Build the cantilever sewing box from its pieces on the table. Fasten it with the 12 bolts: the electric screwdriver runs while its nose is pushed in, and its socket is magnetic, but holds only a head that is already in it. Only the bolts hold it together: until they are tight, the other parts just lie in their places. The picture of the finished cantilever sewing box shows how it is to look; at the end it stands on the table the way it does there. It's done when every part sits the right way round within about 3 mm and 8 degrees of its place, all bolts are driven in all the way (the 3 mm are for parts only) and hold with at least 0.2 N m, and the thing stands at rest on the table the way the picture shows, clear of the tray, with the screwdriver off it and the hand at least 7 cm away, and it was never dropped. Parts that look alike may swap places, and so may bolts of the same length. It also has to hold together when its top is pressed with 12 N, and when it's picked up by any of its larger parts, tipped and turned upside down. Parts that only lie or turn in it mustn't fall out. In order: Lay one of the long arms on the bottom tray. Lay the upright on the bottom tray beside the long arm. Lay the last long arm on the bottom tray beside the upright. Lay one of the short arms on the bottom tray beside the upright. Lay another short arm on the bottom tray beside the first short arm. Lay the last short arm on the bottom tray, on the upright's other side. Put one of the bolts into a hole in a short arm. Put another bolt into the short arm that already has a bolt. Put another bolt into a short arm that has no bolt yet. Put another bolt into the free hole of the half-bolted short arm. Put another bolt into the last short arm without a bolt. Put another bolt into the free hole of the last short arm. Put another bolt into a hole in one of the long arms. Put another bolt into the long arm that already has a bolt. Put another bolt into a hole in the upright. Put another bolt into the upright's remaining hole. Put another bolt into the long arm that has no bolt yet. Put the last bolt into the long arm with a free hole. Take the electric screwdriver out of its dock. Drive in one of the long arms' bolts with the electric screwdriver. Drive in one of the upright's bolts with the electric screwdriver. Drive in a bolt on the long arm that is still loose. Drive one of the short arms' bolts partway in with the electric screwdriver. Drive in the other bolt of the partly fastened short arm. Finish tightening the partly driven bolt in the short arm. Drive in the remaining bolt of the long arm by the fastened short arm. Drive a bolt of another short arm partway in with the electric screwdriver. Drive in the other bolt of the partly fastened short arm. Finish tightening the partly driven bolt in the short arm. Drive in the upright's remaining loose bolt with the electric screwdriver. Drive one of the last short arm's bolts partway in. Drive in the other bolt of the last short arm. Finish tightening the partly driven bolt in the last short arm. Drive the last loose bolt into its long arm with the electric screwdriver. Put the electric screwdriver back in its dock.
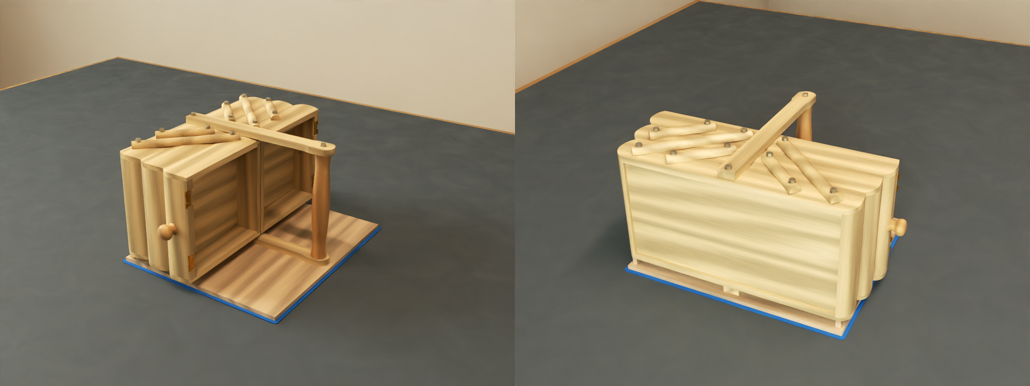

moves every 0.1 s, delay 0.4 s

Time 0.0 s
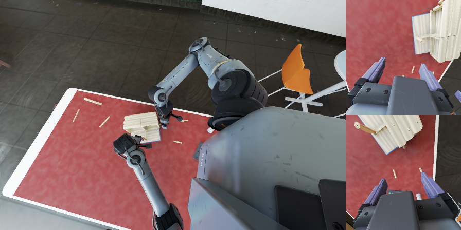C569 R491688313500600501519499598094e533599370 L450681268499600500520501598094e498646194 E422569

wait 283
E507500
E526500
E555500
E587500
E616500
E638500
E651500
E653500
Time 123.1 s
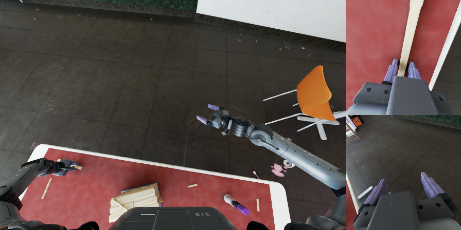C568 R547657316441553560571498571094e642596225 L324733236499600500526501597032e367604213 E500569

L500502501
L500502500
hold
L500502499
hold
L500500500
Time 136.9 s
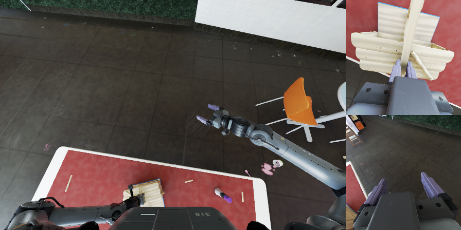C569 R546659317441553561571498570094e639597225 L445740191500600499403500478017e379625202 E500569

hold
hold
hold
hold
hold
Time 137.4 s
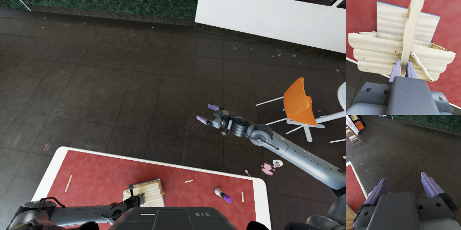C569 R546659317441553561571498570094e640597225 L445742191500600499403500478017e379626202 E500569

L501500500
L502500500
hold
hold
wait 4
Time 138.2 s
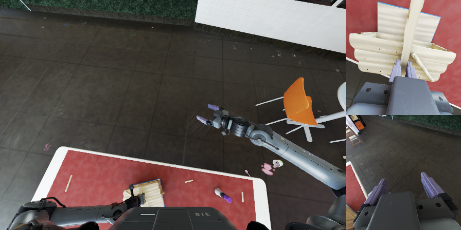C569 R546659317441553561571498570094e640597225 L446742191500600499403500478017e380626202 E500569

hold
hold
hold
L500502500
L500503500
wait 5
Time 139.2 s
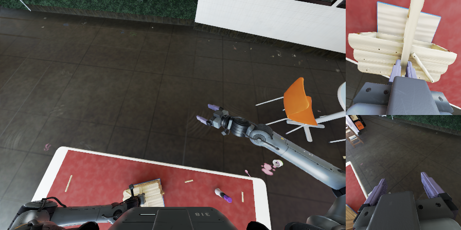C569 R546659317441553561571498570094e640597225 L446742191500600499403500477017e380626202 E500569

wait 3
L500501500
L500502500
L500503500
L500503500
L501502501
hold
hold
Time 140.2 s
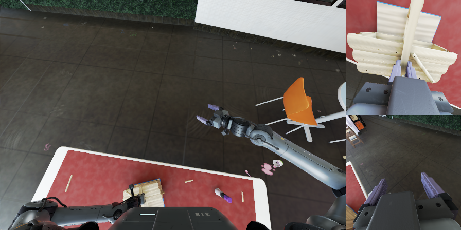C569 R546659317441553561571498570094e640597225 L446743191500600499403500478017e380626202 E500569

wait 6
L501500500
L501498500
L500496500
L499496500
hold
L500499500
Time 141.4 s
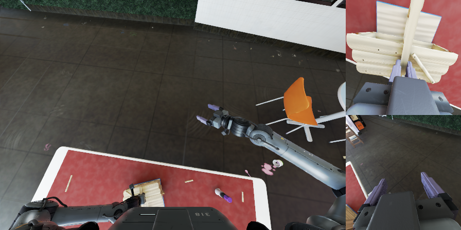C569 R546659317441553561571498570094e640597225 L446743191500600499403500477017e380627202 E500569

hold
hold
hold
hold
